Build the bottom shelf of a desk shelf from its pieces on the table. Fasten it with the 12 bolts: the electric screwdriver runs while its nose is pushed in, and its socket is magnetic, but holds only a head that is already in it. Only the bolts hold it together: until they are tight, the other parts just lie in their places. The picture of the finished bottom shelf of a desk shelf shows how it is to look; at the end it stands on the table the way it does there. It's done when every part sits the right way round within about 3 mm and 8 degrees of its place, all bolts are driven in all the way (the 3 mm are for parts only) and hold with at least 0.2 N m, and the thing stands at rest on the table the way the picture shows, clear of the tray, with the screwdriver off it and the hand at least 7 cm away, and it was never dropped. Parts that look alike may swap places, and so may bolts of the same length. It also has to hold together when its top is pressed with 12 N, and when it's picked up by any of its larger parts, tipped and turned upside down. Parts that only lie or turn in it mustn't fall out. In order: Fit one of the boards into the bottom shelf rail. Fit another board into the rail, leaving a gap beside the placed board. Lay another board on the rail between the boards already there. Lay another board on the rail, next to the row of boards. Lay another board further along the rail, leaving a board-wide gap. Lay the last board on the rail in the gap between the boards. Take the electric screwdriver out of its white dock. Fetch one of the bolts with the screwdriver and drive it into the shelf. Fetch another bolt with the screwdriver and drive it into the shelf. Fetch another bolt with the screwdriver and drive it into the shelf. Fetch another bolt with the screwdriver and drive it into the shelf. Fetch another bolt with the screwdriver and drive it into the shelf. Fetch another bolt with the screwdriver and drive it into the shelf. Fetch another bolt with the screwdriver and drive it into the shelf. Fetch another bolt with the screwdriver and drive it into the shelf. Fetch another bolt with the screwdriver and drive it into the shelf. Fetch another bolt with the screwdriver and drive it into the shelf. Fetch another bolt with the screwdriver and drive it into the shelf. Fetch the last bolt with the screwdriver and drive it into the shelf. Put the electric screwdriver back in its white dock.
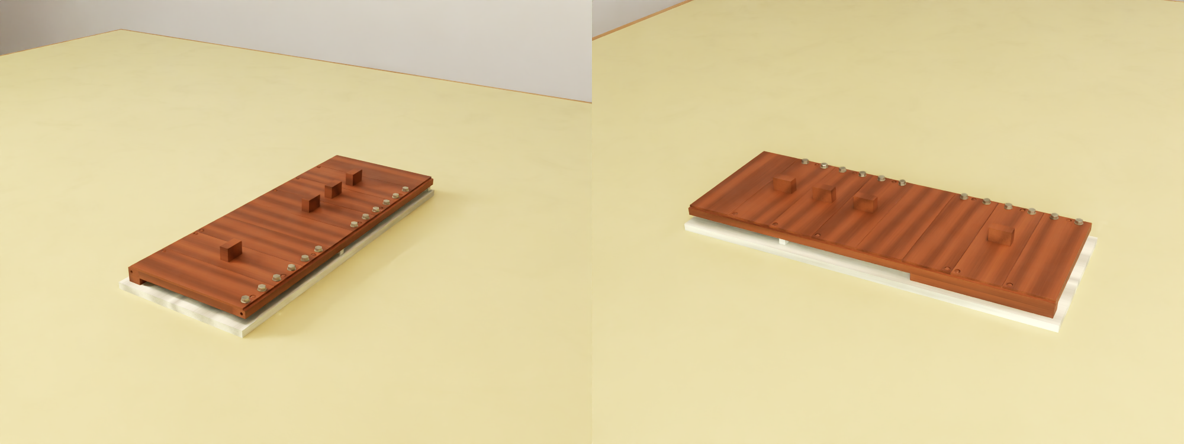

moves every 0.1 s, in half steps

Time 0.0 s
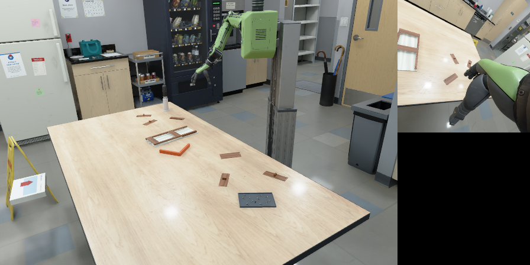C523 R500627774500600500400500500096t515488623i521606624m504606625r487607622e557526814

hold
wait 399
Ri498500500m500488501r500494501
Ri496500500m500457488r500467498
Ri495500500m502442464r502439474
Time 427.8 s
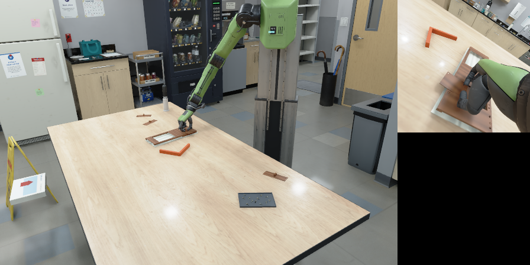C523 R472687700502599488420494440005t518533606i518561607m506544564r490542557e526579731

R500498500r500501499
Rt500505498
hold
Ri501495498
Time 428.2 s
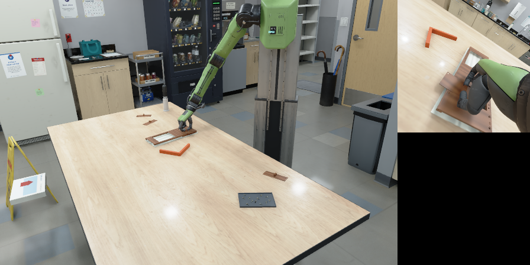C523 R472687700502599488420494440005t517533606i518561607m506545563r490543556e526579731

hold
hold
hold
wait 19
Rt501505498
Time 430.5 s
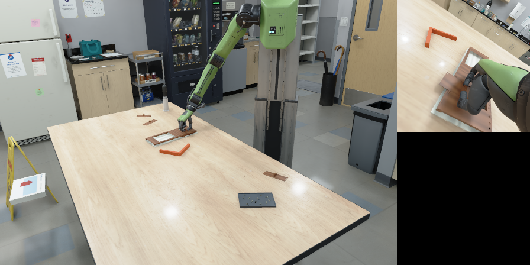C523 R472687700502599488420494440005t517533606i518561607m506545563r490543556e526579731

hold
hold
hold
hold
hold
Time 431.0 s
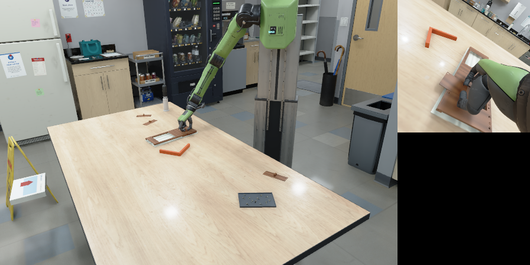C523 R472687700502599488420494440005t518533606i518561607m506545563r490543556e526579731

hold
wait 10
R500500500499502498500
hold
R500498500499502498500
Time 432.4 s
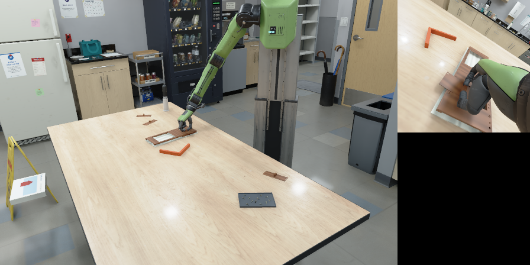C523 R472687700502599487419494441005t518533606i518561607m506545563r490543556e526579731

hold
hold
R500496500
R500494500499500498500
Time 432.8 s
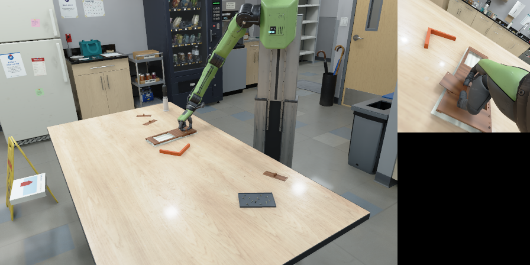C523 R472686700503599487419495441005t518533606i519561607m506545563r490543556e526579732

R500492500
R500490500499500498500
R500486500498500497500
R500486500t500505498
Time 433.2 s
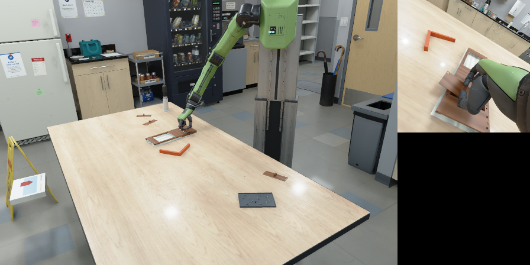C523 R472684700505599486419495441004t518533606i519560607m506545563r490543556e525577734

R500486500498500497500
R503486500498500497500
R503488500498500497500
hold
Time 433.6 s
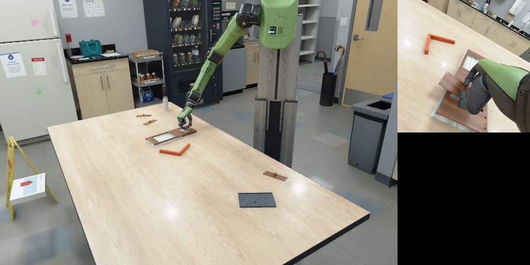C523 R472681699507598484419496441004t518533606i519560607m506545563r490543556e524574736

hold
R500500500
hold
hold
R500500500
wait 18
Rt501505498
hold
hold
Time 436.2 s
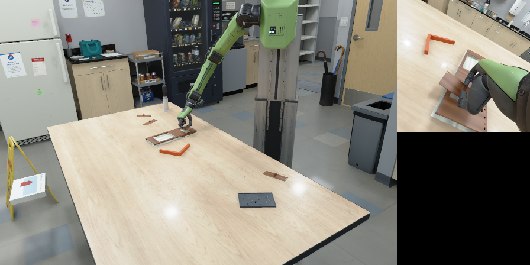C523 R472681700506598484419496442004t518533606i519560607m506545563r490543556e524574736

hold
hold
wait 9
Ri500496499
hold
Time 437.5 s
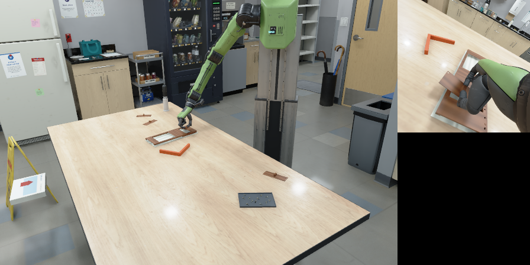C523 R472681700506598484419496442004t518534606i518560608m506545563r490543556e524574736

Rt500505497
Ri501495498
hold
hold
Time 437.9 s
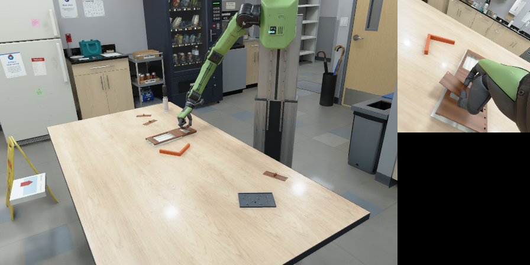C523 R472681700506598484419496442004t518534606i518560608m506545563r490543556e524574736

hold
R500498500
R500488500500498500500
R498478501500498497500
R499466498501498494500
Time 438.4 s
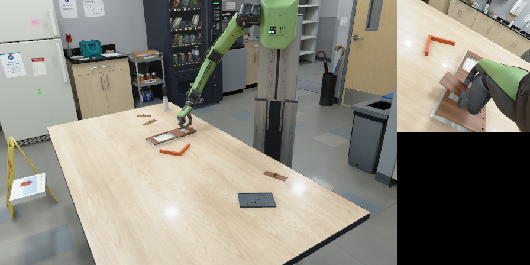C523 R472680700507598484420496441004t518534606i518560608m506545563r490543556e523572738

R500462500502498493500
R504478505509498498500
R509502511515498503500t500505498
R498510514523498510500
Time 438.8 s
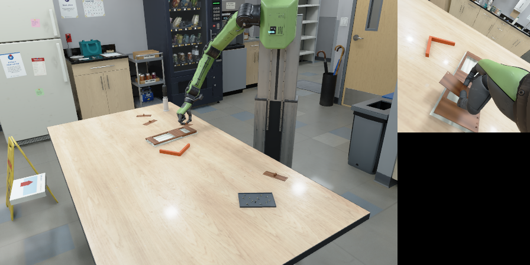C523 R472675701509599490420501440004t518534606i518560608m506545563r490543556e520566742

R484508515528498514500
R479502512527500512500
R485502509520500510500
R491500505512500506500
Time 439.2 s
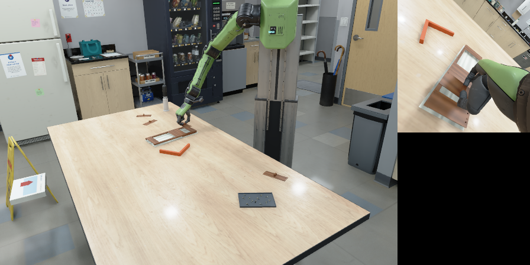C523 R469676704502600507420505440004t518534606i518560608m506545563r490543556e520567741

hold
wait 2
R500500500
hold
hold
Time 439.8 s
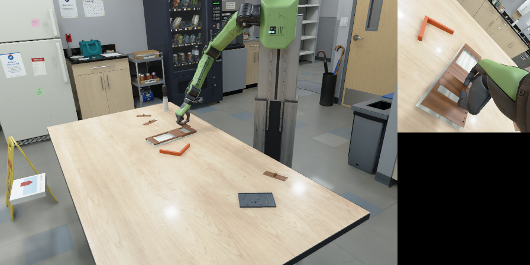C523 R468676705500599510420506440004t518534606i518560608m506545563r490543556e519567741

hold
Ri501494497
hold
hold
Ri501495497
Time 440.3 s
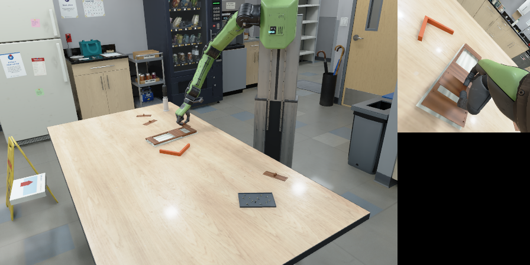C523 R468676705500599510420506440004t518533606i518560608m506545563r490543556e519567741

hold
hold
hold
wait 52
R500502500
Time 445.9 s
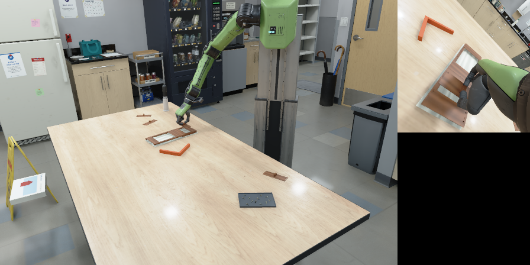C523 R468676705500599510420506440004t518533607i518560608m506545563r490543556e519567741

R500516500498496501500
R502528499495494504500
R500532500
R499526498
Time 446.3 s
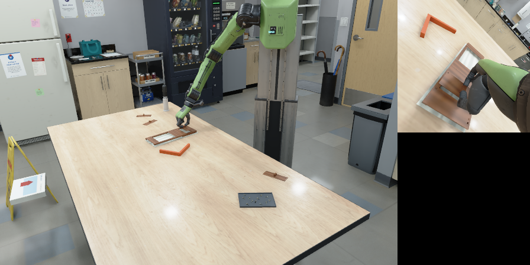C523 R468682705498600508422504438004t518533607i518560608m506545563r490543556e522572738

R502520499498500501500
R500514500
hold
R500502500t500505498
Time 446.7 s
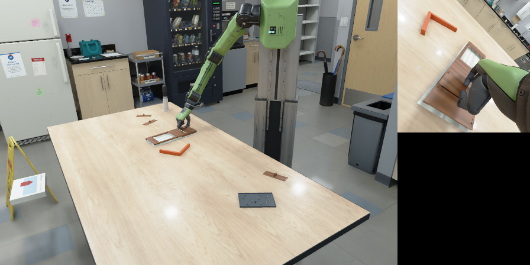C523 R468684705498600507422503438004t518533607i518560608m506545563r490543556e523575735

hold
R500500500500500500500
hold
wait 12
Rt501505498
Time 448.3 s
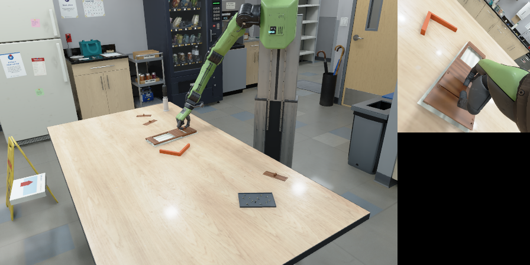C523 R468684705498600507422503438004t518533607i518560608m506545563r490543556e523575735

hold
hold
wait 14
Rt500505497
hold
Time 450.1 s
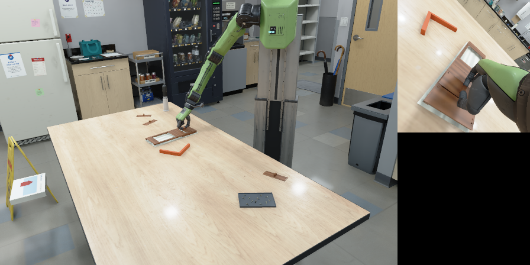C523 R468684705498600507422503438004t518533607i518559607m506545563r490543556e523575735

hold
hold
hold
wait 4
Ri501496498
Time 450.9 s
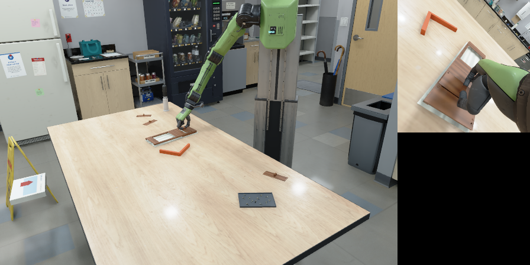C523 R468684705498600507422503438004t518533607i518559607m506545563r490543556e523575735

hold
hold
hold
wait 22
R499502498
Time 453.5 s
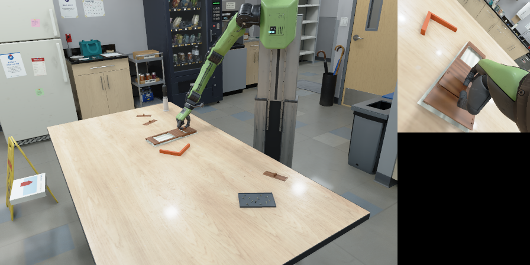C523 R468684705498600507422503438004t518533606i519560608m506545563r490543556e523575735

R499504498501498502500
hold
R500504500
hold
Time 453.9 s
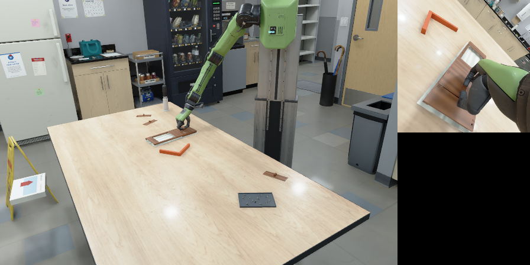C523 R468685704497600508422502437004t518533606i519560607m506545563r490543556e524576734

hold
hold
R500502500
hold
